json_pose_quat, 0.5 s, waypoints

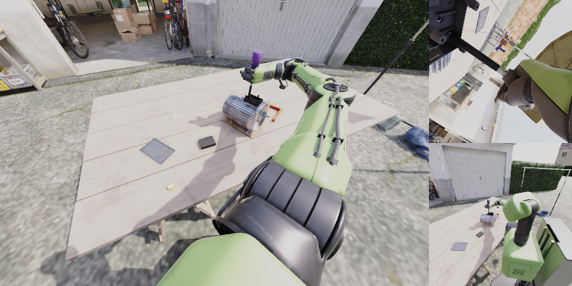R 458 -651 273, 100 -7 -6, 7 100 -7, 0, tips 10 59 120, 19 46 119, 5 46 75, -9 36 66. Base. Head -48 50. Camera 102 -58 570, 43 -48 -77, -74 -67 0
{"arm": {"position": [0.458, -0.651, 0.273], "rotation": [0.685, -0.001, 0.727, -0.049], "gripper": 0.000, "thumb": [0.010, 0.059, 0.120], "index": [0.019, 0.046, 0.119], "middle": [0.005, 0.046, 0.075], "ring": [-0.009, 0.036, 0.066]}, "base": [0.000, 0.000, 0.000], "head": [-0.838, 0.871]}

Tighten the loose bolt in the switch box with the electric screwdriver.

{"arm": {"position": [0.459, -0.651, 0.270], "rotation": [0.681, 0.003, 0.731, -0.051], "thumb": [0.020, 0.085, 0.104], "index": [0.020, 0.035, 0.113], "middle": [0.006, 0.045, 0.072], "ring": [-0.009, 0.038, 0.062]}, "base": [0.000, 0.000, -0.001], "head": [-0.836, 0.872]}
